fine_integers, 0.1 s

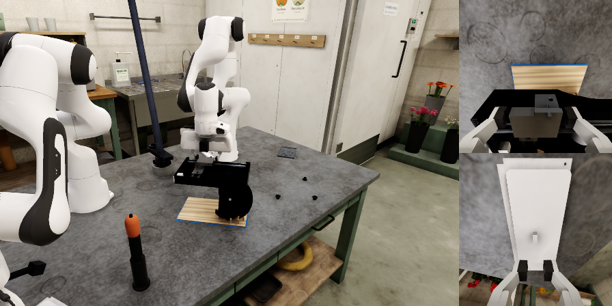R 542 -659 87, 0 0 -100, 91 41 0, 20. L 340 27 195, 0 -1 -100, 76 65 0, 70. Camera 1132 -550 649, -69 60 -41, 65 76 2
54229,-65934,8656,16996,26380,-28,2000,33966,2706,19503,13168,28460,-54,6960

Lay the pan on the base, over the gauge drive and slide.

54054,-66068,6050,17046,26426,-6,2000,33969,2702,19504,13162,28463,-53,6960
